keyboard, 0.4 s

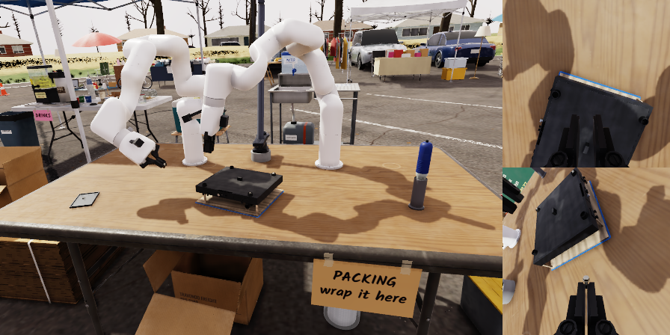R -363 387 1090, 81 56 -15, -53 60 -60, 2. L -168 320 1068, -20 98 4, 19 0 98, 14. Camera 524, -2 36 93, 100 5 0

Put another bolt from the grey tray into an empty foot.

R> d71 r7 s4 k26 q12 l8 x2
